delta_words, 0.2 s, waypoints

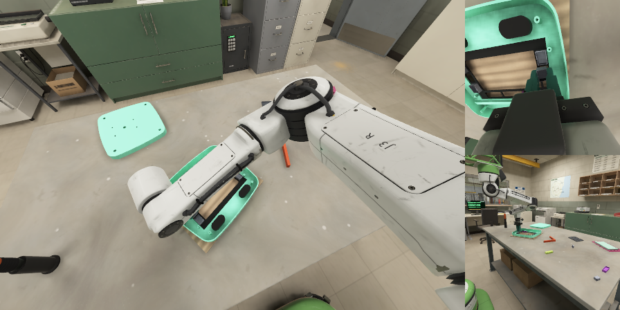R -136 538 137, 15 99 4, -62 13 -77, 18. Base. Head -20 56. Camera 1344, 0 83 56, 100 0 0

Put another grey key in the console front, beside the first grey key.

R left 2 down 8 away 2 tipright 1 close 9 B500500500 E503500
